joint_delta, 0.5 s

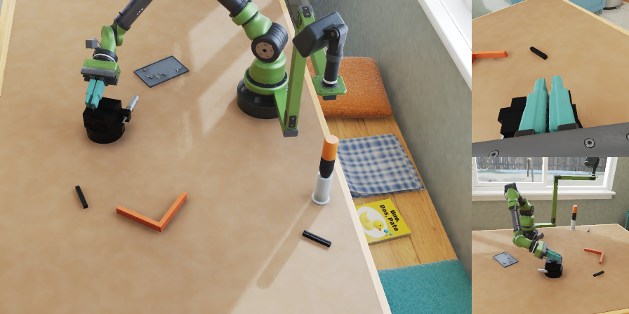R joints 29 46 24 97 50 67 29, 505 106 121, 29 89 -36, 95 -32 -3, 7. Camera 364 1585 1354, -13 -70 -70, -99 14 4

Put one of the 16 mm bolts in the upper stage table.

R500504500500501498497494
